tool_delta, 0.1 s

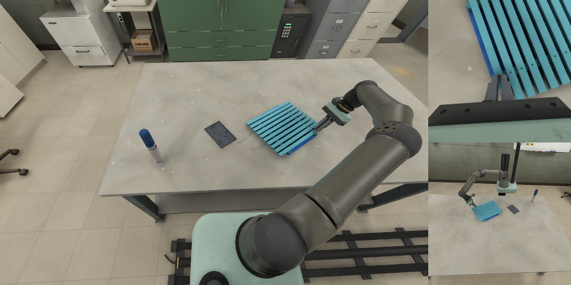R 513 629 529, -44 89 -14, -32 0 95, 6. Base. Camera 670, 0 82 57, 100 0 0

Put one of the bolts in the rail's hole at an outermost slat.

R500500501500500500494
